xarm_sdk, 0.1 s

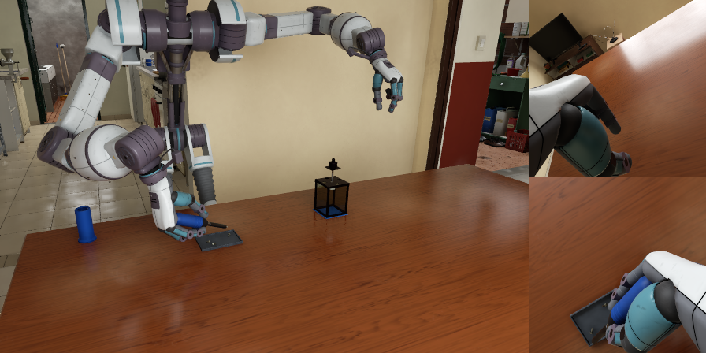R 696 -99 72, -29 78 -55, 34 -46 -82, 17, tips 21 38 153, 33 76 154, 9 74 155. L 476 647 295, 0 0 -100, -98 -18 0, 19, tips 21 -31 153, 23 -85 155, 8 -54 93. Base. Camera 1620 -302 522, -87 36 -33, 39 92 0
right.set_servo_cartesian([695.8, -99.0, 72.3, -124.0, -7.8, 25.2])
right.set_gripper_position(122)
right.move_thumb(20.8, 37.5, 152.6)
right.move_index(33.1, 75.9, 154.0)
right.move_middle(9.0, 74.2, 154.6)
left.set_servo_cartesian([476.4, 647.4, 294.7, -179.8, 0.1, -79.4])
left.set_gripper_position(133)
left.move_thumb(21.4, -30.7, 153.1)
left.move_index(22.7, -85.0, 155.1)
left.move_middle(8.3, -54.4, 92.8)
base.move(0.0, 0.0, 0.0)

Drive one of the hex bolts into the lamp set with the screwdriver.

right.set_servo_cartesian([693.7, -77.5, 92.6, -127.4, -9.7, 29.4])
right.set_gripper_position(17)
right.move_thumb(24.6, 58.9, 146.2)
right.move_index(30.8, 60.2, 148.1)
right.move_middle(8.7, 68.0, 152.3)
left.set_servo_cartesian([476.1, 647.9, 294.3, -179.8, 0.1, -79.4])
left.set_gripper_position(130)
left.move_thumb(21.5, -30.4, 153.2)
left.move_index(22.7, -84.8, 155.0)
left.move_middle(8.0, -54.5, 92.2)
base.move(0.0, 0.1, 0.0)
